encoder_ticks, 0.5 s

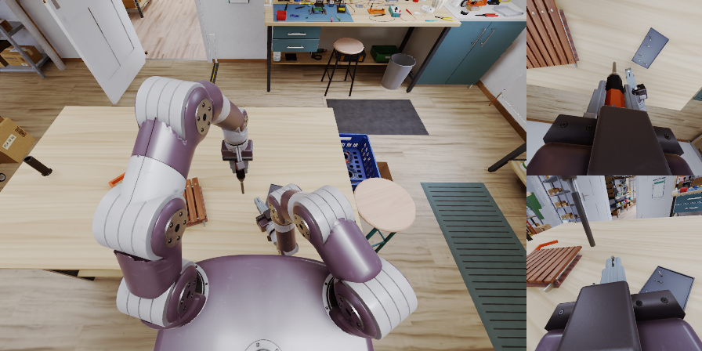R joints -31 76 54 67 0 -100 0, 433 34 881, 85 51 -12, 51 -86 0, 2. L joints -13 25 27 89 0 39 16, 463 94 1073, -1 1 -100, 4 -100 -1, 31. Torso joints 847. Base. Camera 14 2 1710, 55 1 -83, 2 -100 0
1691,2917,2657,2805,2053,910,2048,2,1896,2335,2350,3059,2043,2494,2229,31,847,0,0,2048

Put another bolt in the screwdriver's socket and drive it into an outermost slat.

1689,2923,2646,2795,2055,925,2048,0,1818,2354,2333,3028,2049,2522,2003,0,847,0,0,2048
